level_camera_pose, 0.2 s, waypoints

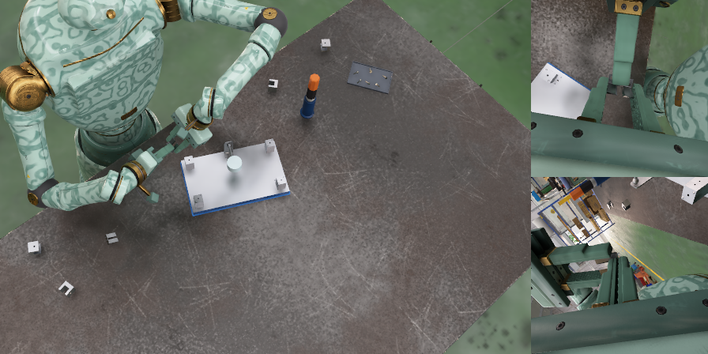R -186 1555 810, 59 34 73, -44 89 -6, 1. L -167 1545 823, -53 84 -14, -60 -25 76, 30. Base. Camera 1795, 5 90 42, 100 -6 0
R453889452559534573456589494001 L458886456447584486440475576030 B500500500

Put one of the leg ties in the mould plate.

R454889452559534573455589494015 L458886456447584486440475576020
